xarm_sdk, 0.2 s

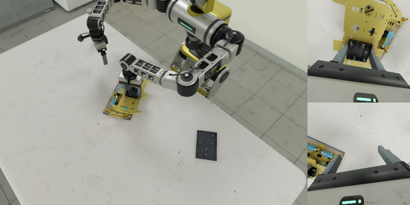R 429 -309 898, 0 -1 -100, -26 -97 1, 110. L 434 -29 848, -1 1 -100, 55 -84 -2, 63. Base. Camera 858 651 1822, -38 -46 -80, -76 65 -1
right.set_servo_cartesian([428.8, -308.5, 898.4, 179.7, -0.1, -15.1])
right.set_gripper_position(850)
left.set_servo_cartesian([434.4, -28.6, 848.1, -179.0, 0.0, 33.3])
left.set_gripper_position(487)
base.move(0.0, 0.0, 0.0)

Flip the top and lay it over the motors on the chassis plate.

right.set_servo_cartesian([428.8, -308.6, 898.4, 179.7, -0.1, -15.1])
left.set_servo_cartesian([452.4, -53.9, 842.6, -178.3, 0.2, 33.3])
left.set_gripper_position(408)
